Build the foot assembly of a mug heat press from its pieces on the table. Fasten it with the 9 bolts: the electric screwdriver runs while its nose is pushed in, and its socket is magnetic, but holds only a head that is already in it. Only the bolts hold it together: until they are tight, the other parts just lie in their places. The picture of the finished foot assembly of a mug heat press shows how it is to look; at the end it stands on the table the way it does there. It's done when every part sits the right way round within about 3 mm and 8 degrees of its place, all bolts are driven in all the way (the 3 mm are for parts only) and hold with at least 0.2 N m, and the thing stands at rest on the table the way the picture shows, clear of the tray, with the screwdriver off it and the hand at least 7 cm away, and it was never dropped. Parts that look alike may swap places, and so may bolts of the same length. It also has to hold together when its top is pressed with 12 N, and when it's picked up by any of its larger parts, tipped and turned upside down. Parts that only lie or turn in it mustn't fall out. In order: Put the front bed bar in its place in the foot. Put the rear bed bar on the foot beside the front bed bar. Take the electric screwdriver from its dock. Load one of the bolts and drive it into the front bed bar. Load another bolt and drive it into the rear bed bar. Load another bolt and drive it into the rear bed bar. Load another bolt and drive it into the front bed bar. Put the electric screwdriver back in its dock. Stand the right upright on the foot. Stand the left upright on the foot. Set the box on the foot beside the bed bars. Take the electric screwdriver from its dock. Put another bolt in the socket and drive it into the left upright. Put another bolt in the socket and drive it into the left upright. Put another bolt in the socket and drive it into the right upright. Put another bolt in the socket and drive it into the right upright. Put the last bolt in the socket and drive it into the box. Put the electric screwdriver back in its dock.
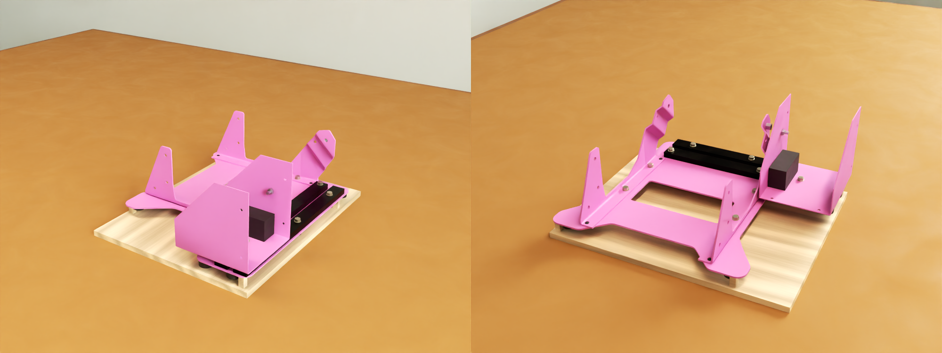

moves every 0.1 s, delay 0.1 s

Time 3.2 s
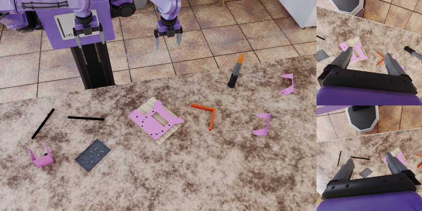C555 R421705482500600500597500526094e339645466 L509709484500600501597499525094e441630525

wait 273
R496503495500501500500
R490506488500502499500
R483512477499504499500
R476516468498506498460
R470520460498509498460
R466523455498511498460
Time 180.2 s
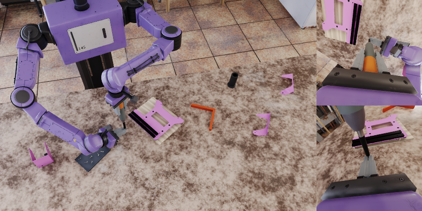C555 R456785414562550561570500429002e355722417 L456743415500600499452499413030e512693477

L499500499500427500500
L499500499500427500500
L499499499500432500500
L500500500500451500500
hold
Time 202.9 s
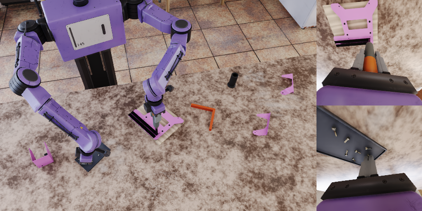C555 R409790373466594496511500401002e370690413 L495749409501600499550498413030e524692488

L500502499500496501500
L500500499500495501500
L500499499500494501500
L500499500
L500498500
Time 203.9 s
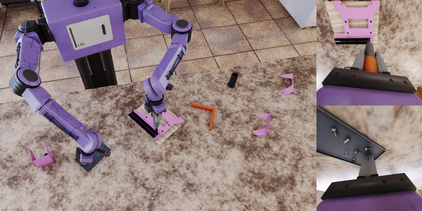C555 R409790373466594497511500401002e370690413 L495748409501600499556499417030e524692488

hold
hold
hold
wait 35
R500496501 L499494500500501500500
R501487502 L498485501500502500500
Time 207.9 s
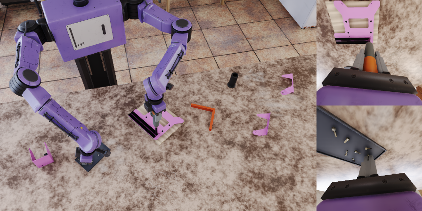C555 R409790373466594497511500401002e370690413 L495747409500600499556499417030e524691488

R508480508503497495500 L492478502500508500500
R521479518507494486500 L483475504500518500500
R534485529511490477500 L474477505500528500500
R542495535515487470500 L469483505500536500500
R545501537517486466500 L468487504500539500500
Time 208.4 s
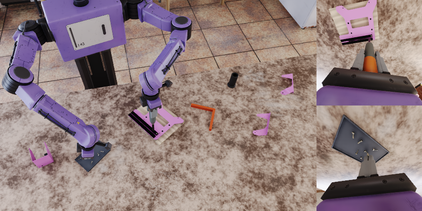C555 R417784380485599503520506402002e363686412 L488739410500600499533499406030e523686487

R544503537518485463500 L469492504500541500500
R543503536518485462500 L470493504500542500500
R541501534517485462500 L470494505500542500500
R540501533517485462500 L471493505500542500500
R539500533517485462500 L472494505500541500500
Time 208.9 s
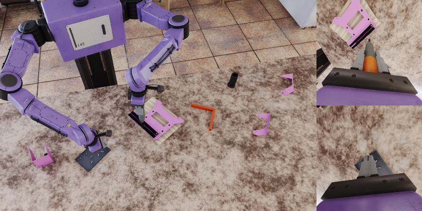C555 R433785393525593526543513411002e352695412 L477736412500600499482499402030e520683484

R538500532517486464500 L472494505500541500500
R537500532516487466500 L471494504500541500500
R536500531515488469500 L469494505500540500500
R534500531513489473500 L468496505500537500500
R529500528510491478500 L469500505499533500500
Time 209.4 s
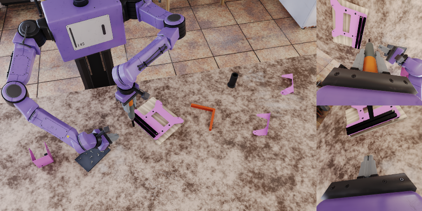C555 R448785406555565552564507423002e351712415 L466734413500600500432500427030e516680481

R524500524508494483500 L472507505500528500500
R517501517505496489500 L479513503500521500500
R510501510 L487517502500513500500
L494515500
L498510500
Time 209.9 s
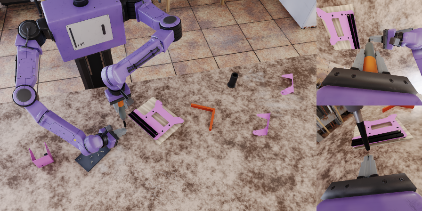C555 R456786413562549561570500429002e357722418 L457739414501600499412500453030e512681478

hold
hold
R500499500
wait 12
L500500502
L500502503
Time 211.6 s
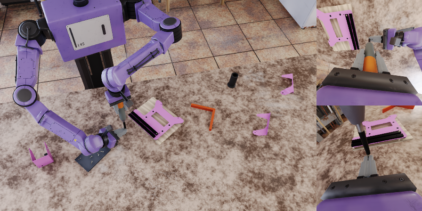C555 R456785413562549561570500429002e357722418 L457740414500600499412500453030e512681477

L500503504
L500504503
L500503502
L500503501
L500502500
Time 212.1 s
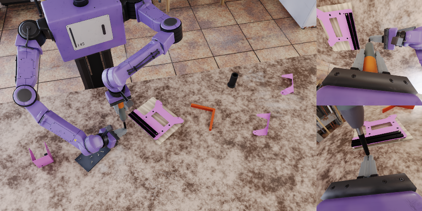C555 R456785413562549561570500429002e357722418 L457742415500600499412500453030e513682478

L499502500
hold
hold
L500499500
hold
hold
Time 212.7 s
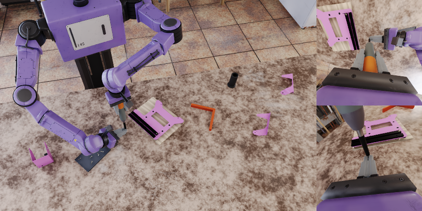C555 R456786413562549561570500429002e357722418 L457743415500600499412500453030e512682478

L500499501
hold
hold
hold
L500499500
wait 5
L500500500
hold
hold
hold
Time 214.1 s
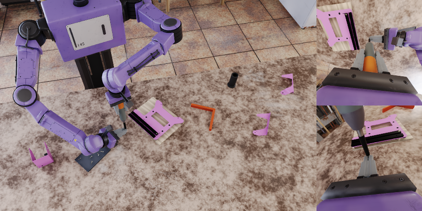C555 R456786413562549561570500429002e357722418 L457743415500600499412500453030e512682478

L499500499
hold
hold
hold
L500499501
L500500501499484500500
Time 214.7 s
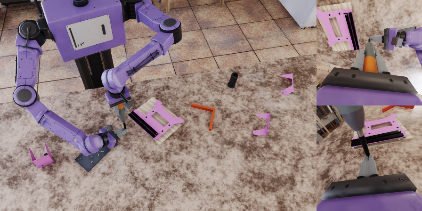C555 R456786413562549561570500429002e357722418 L456743415501600500412501453030e512682477

L500500500499463500500
L499500500499443500500
L499499499500432500500
R499500500 L499499499500428500500
L499500499500427500500
